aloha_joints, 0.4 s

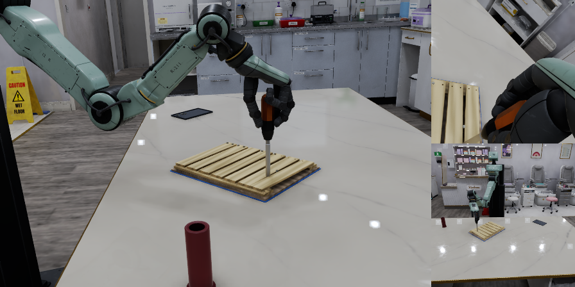R joints 8 42 89 21 -98 -28, 757 -7 169, 2 -1 -100, 87 49 1, 19, tips 19 36 148, 31 73 149, 8 76 150, -14 52 67. Torso joints 527. Base. Camera 870 -999 445, -23 92 -32, 97 22 -5
[0.139, 0.725, 1.559, 0.366, -1.718, -0.494, 0.17, 0.019, 0.036, 0.148, 0.031, 0.073, 0.149, 0.008, 0.076, 0.150, -0.014, 0.052, 0.067, 0.527, 0.000, 0.000, 0.000]

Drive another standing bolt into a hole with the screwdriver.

[0.137, 0.729, 1.562, 0.365, -1.728, -0.489, 0.04, 0.025, 0.075, 0.131, 0.028, 0.055, 0.142, 0.007, 0.055, 0.140, -0.014, 0.052, 0.067, 0.527, 0.000, 0.000, 0.000]
